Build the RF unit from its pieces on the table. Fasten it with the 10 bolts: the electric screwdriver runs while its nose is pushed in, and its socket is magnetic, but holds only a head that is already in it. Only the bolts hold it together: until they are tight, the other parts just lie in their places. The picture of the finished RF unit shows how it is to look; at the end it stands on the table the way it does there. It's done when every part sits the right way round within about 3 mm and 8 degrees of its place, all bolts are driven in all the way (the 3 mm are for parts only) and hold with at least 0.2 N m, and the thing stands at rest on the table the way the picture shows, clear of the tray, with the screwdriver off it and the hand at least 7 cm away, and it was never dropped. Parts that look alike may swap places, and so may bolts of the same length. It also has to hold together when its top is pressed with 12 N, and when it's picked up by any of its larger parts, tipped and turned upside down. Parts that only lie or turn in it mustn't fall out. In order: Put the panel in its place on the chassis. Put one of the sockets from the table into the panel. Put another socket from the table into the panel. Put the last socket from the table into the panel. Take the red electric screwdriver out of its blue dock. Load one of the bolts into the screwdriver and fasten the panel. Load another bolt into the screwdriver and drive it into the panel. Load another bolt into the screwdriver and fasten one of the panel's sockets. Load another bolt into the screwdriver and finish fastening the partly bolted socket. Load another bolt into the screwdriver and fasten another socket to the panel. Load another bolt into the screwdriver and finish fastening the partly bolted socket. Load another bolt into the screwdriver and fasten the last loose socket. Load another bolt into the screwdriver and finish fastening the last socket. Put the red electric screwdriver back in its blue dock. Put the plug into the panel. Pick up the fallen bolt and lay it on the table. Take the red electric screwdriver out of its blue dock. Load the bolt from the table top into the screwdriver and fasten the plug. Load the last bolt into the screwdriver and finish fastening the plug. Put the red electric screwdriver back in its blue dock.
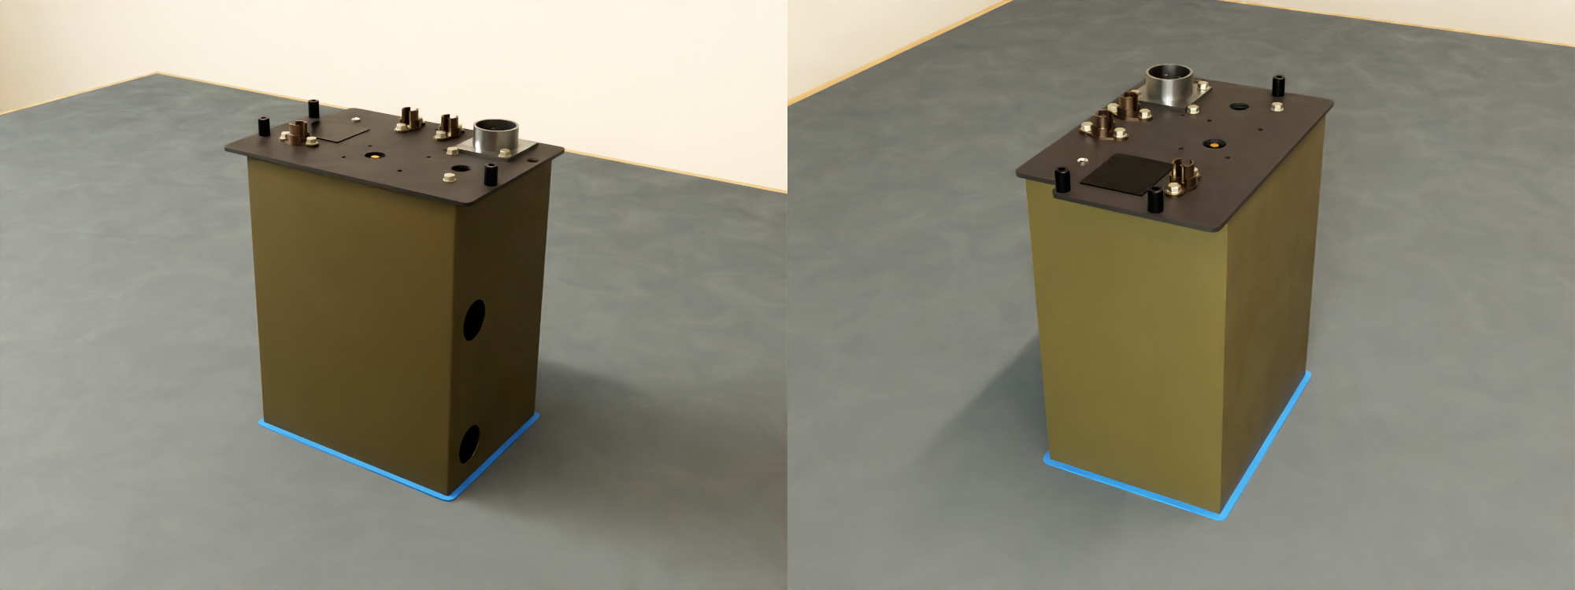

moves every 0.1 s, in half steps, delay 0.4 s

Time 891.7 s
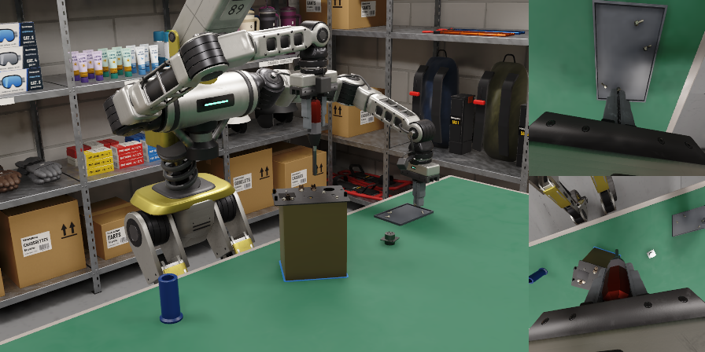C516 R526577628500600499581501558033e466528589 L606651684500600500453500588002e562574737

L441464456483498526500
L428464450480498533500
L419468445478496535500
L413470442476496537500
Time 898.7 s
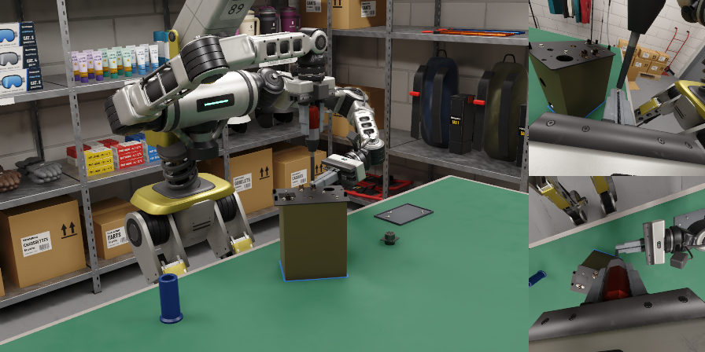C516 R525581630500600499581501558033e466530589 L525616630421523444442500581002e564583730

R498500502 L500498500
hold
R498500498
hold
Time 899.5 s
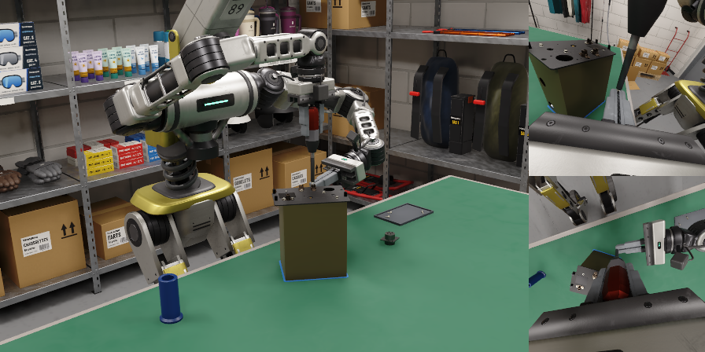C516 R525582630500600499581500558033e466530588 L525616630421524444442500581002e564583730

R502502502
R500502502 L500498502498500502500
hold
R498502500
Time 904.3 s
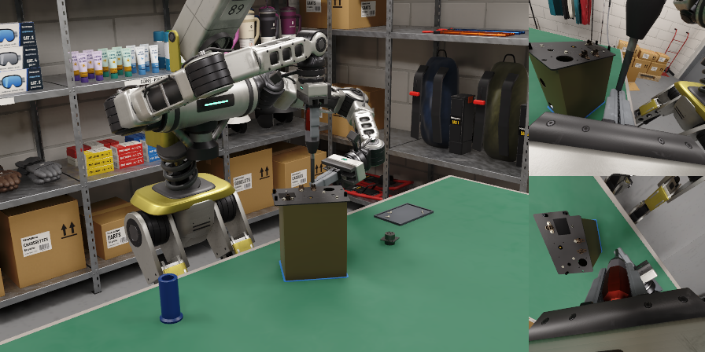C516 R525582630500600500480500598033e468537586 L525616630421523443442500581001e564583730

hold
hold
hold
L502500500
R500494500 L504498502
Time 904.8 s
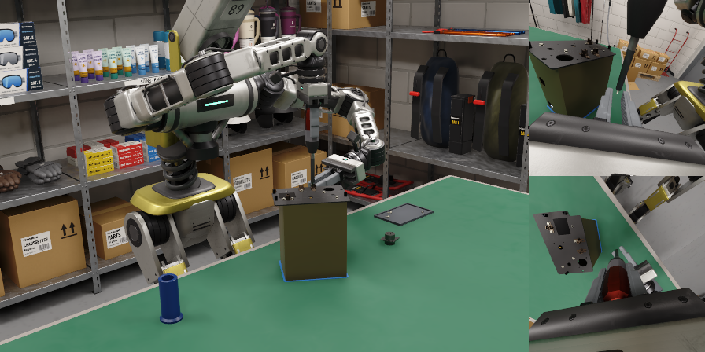C516 R525582630500600500480500598033e468537586 L525616630421523444442499581016e564583730

R498488500 L509496507
R498482498500504500500 L516498514504498500500
R495478493500512500500 L527502521510496501500
R492476485500524500500 L535508526522494501500
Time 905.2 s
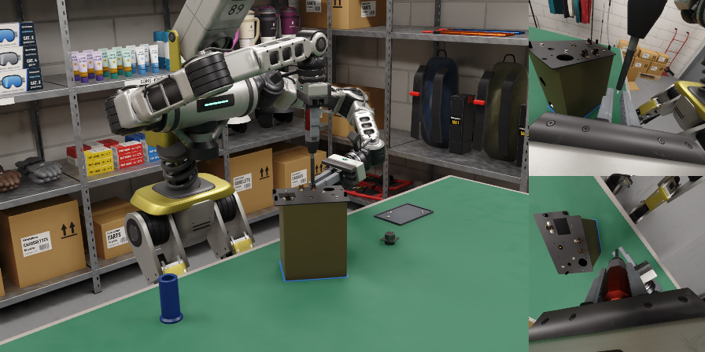C516 R525582630500600500480500598033e468537586 L525616630421523444442499581013e564583730

R487476473500538500500 L544512529536490500500
R484478462500552500500e470478481 L548520533550482500503
R480482452500568500500 L552530536563476501500
R480486446500578500500 L553538542570470500495
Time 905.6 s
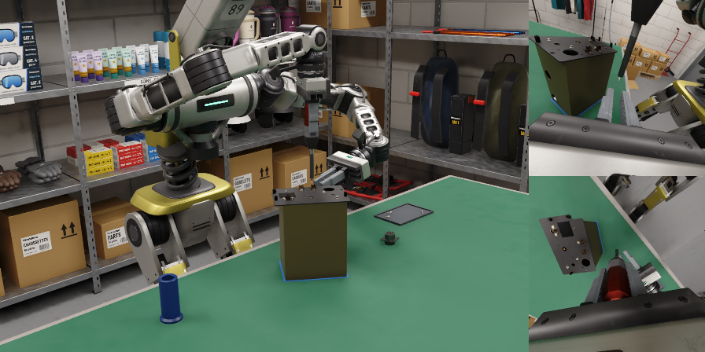C516 R524578629500600500486500599033e468536586 L529616633422526443440495580013e563581733

R479486442500580500500 L557540544574462498500
R480488444500576500500 L560542546574456496497
R481490454500564500500 L564542545570452494500
R484494468500550502500e473486489 L565540543566446493500
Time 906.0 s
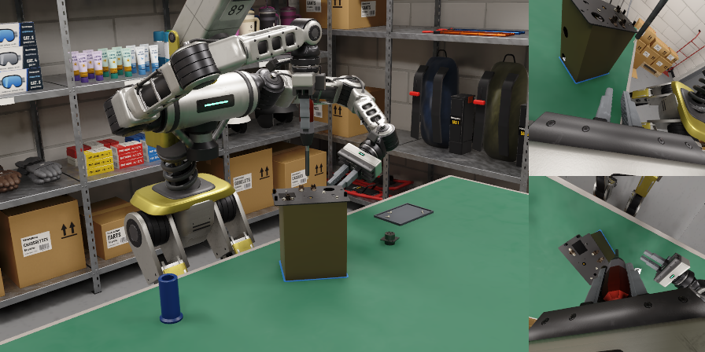C516 R521575622500600500522500597033e462532582 L539620640428544446432470566016e562575737

R490494479500534500500 L565538543563442491500
R495494489498520500500 L565536543559438487500
L565536543554436482500
L564536545548434478500
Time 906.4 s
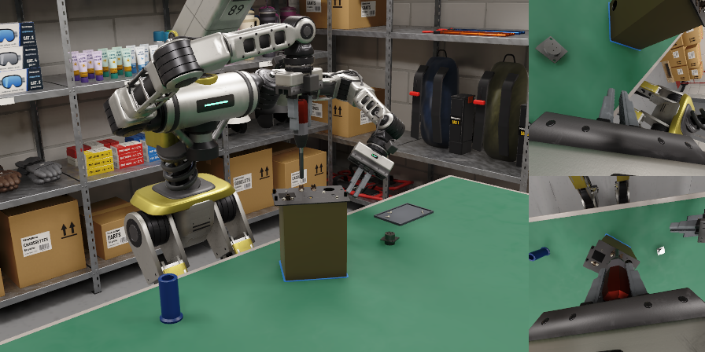C516 R516573609500600500573500568033e454529576 L553630651448575460416447512010e561571739

R500498500 L562534545544434477500
L555532544538438478500
L548532537530446478500
L540532530522456481500
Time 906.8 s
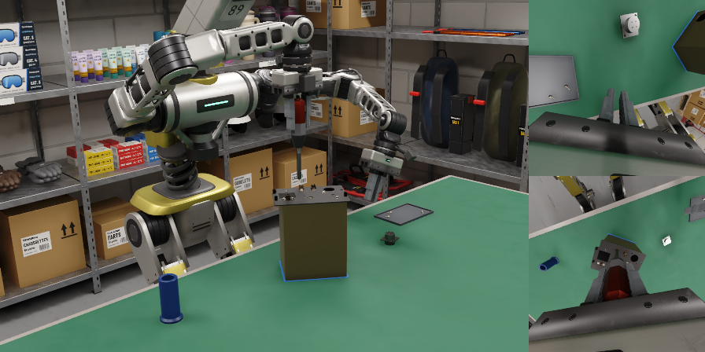C516 R515572607500600499581501558033e451528576 L566637659469592475418461459010e561570739

L529528521515470486500
L518524514509482491500
L507522505504492496500
L502518500502498498500
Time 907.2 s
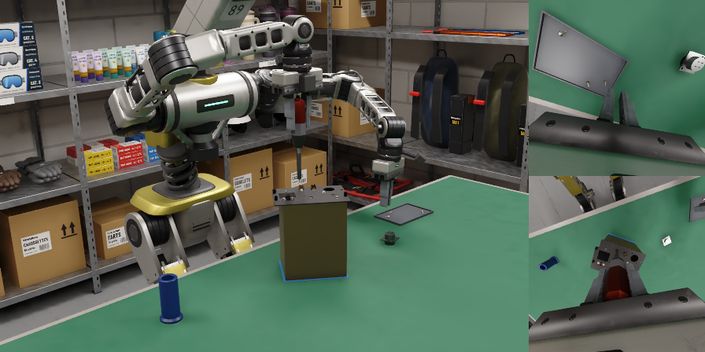C516 R515572607500600499581501558033e451528576 L579645669494600494445492417010e562571739

L500510500
L500504500500500500500
L500502500
hold
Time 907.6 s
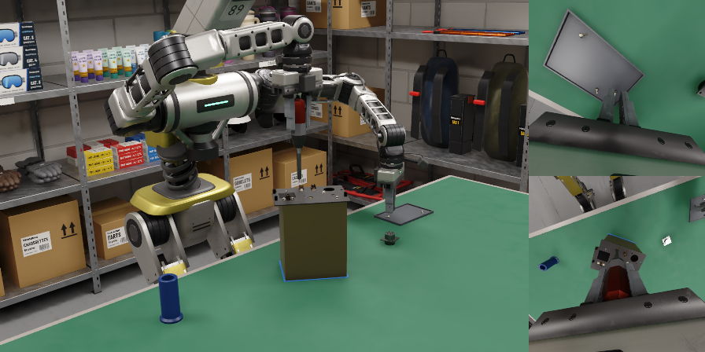C516 R515572607500600499581501558033e451528576 L582650671500600500455500411010e563573737

hold
hold
hold
hold
hold
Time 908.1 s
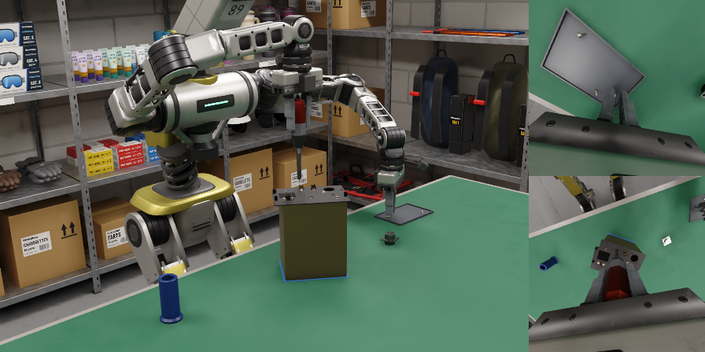C516 R515572607500600499581501558033e451528576 L582651671500600500455500411010e563574736

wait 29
R500500500
R500504502
R502510504
R503514506
R502514504
R500510502
R500506502
hold
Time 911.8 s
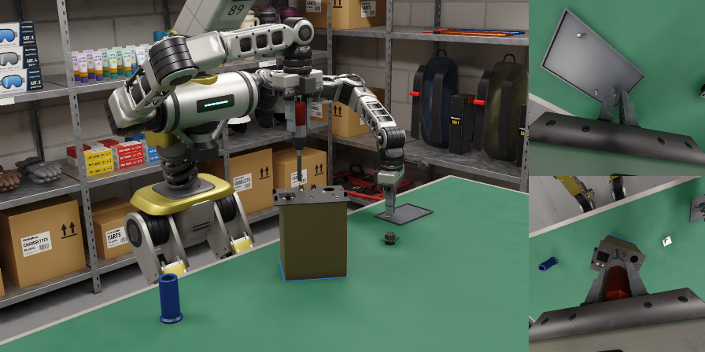C516 R516573607500600499581501558033e451528576 L582651671500600500455500411010e563574736

R500504500
hold
hold
hold
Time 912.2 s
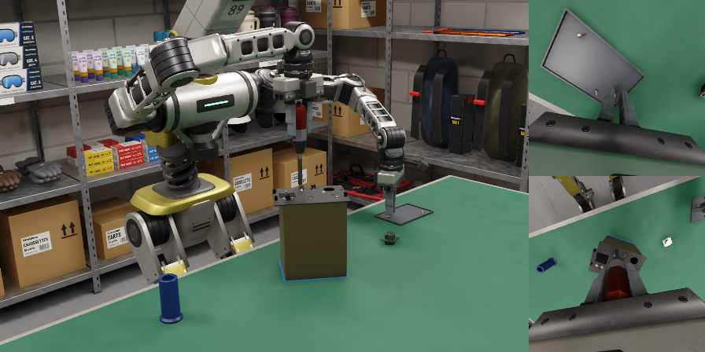C516 R516576608500600499581501558033e452529575 L582651671500600500455500411010e563574736

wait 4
R502502500
R502500500
R504498500
hold
R500500502
R498498504
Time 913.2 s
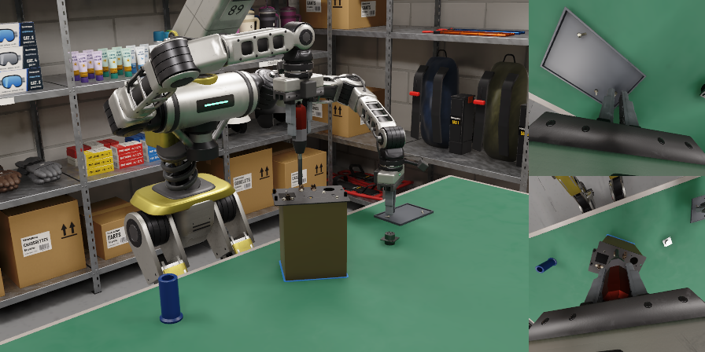C516 R516576608500600499581501558033e452529576 L582651671500600500455500411010e563574736

R498498502
hold
R498498498502500500500
R498498496
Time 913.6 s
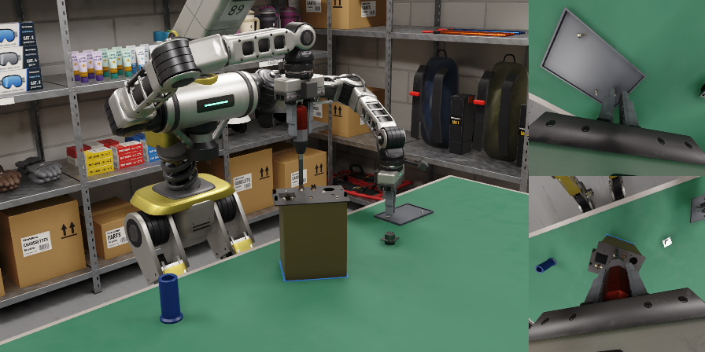C516 R516576608500600499581501558033e452529576 L582651671500600500455500411010e563574736

hold
R502498498
R504498500
R504498504
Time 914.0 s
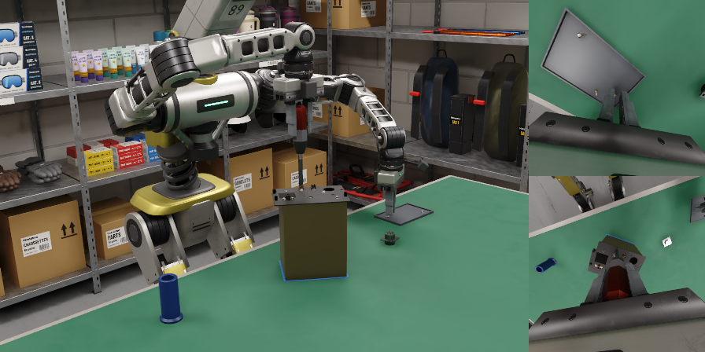C516 R516576608500600499581500558033e452529576 L582651671500600500455500411010e563574736

hold
R498496504
hold
R496498502
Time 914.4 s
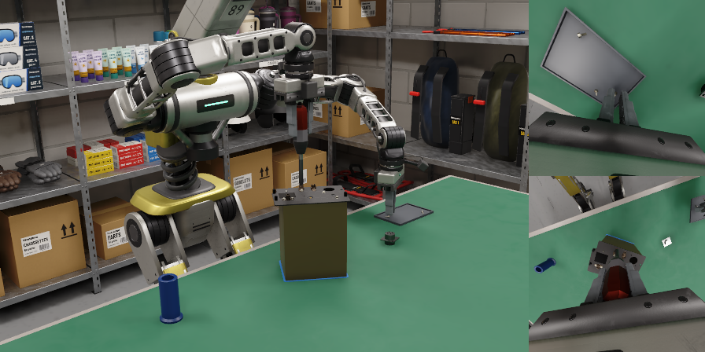C516 R517576608500600500581500558033e452530575 L582651671500600500455500411010e563574736

R496500500
hold
R500498500
R502500500
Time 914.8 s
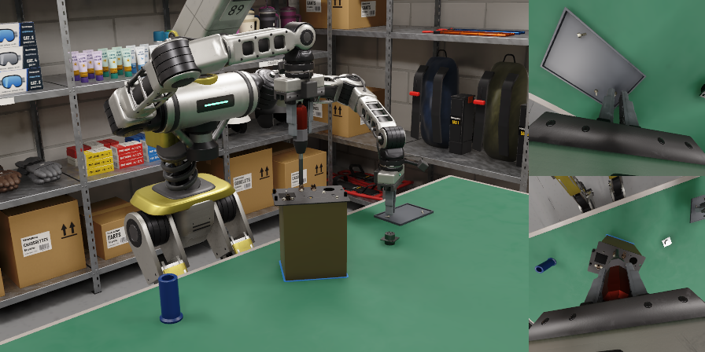C516 R516576608500600499581501558033e453529576 L582651671500600500455500411010e563574736

hold
R500500502
hold
hold
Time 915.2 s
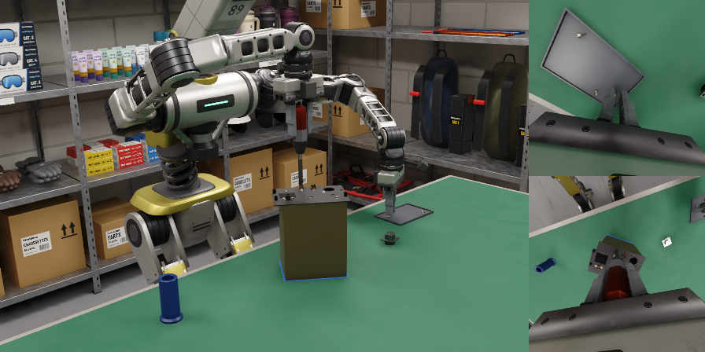C516 R516576608500600499581500558033e452529575 L582651671500600500455500411010e563574736

hold
hold
hold
hold
hold
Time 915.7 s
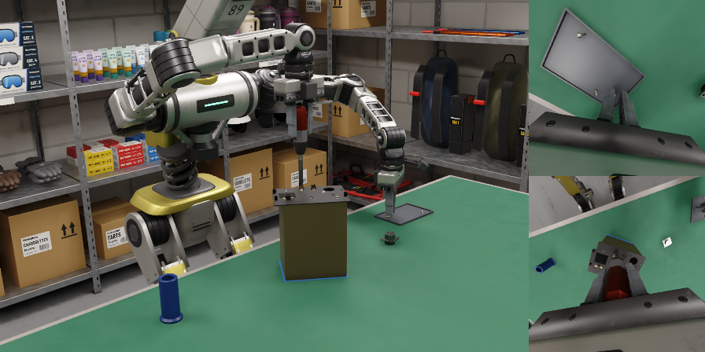C516 R516576608500600499581501558033e452529575 L582651671500600500455500411010e563574736

hold
R500500500
R500502500
R500502498
R502502498
hold
R502500502
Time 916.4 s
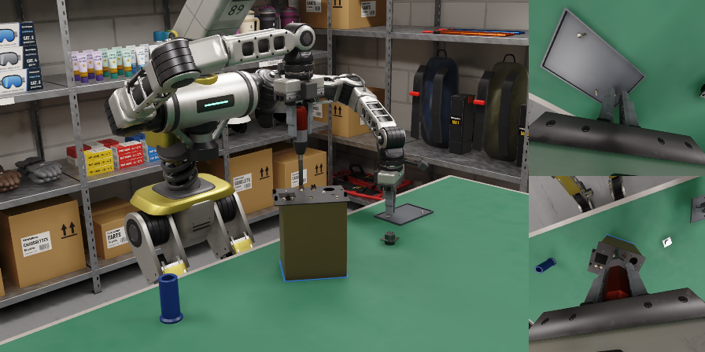C516 R516577608500600499581500558033e452530575 L582651671500600500455500411010e563574736

hold
R500500502
R498500502
R496502502
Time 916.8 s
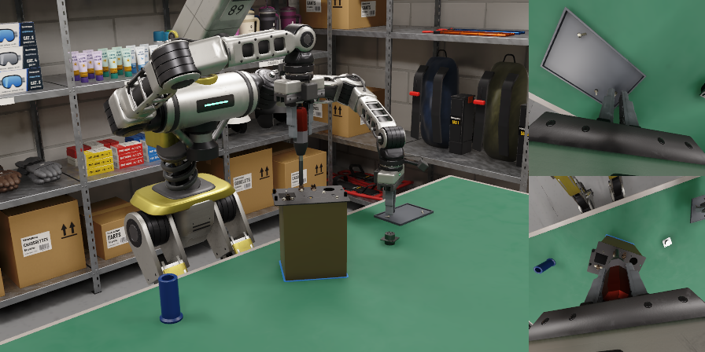C516 R516577608500600500581500558033e453530575 L582651671500600500455500411010e563574736

R494502501
R494500497
R497502494
R502502496
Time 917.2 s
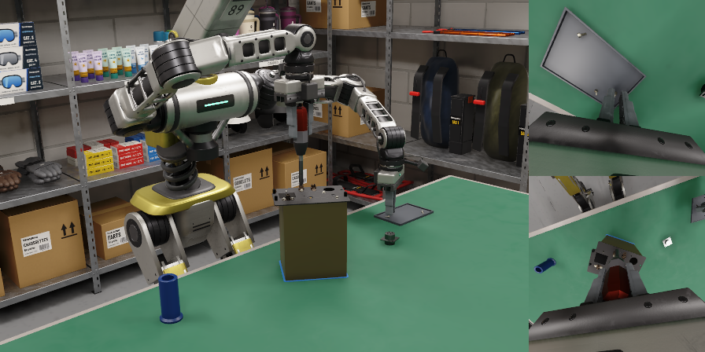C516 R516577608500600499581501558033e453530575 L582651671500600500455500411010e563574736

R504500498
R504500500
R502500502
hold
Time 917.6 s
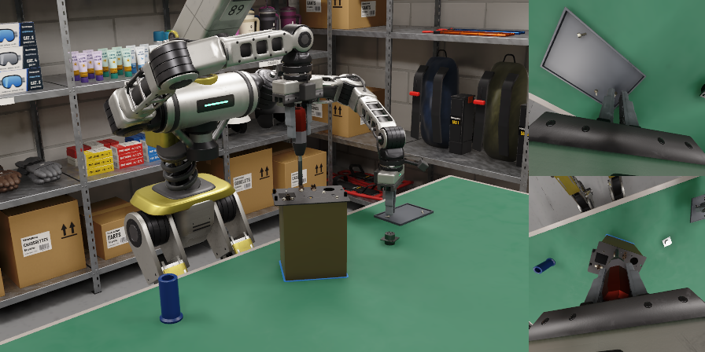C516 R516577608501600500581500558033e451530574 L582651671500600500455500411010e563574736

R500500502
hold
R500500502
hold
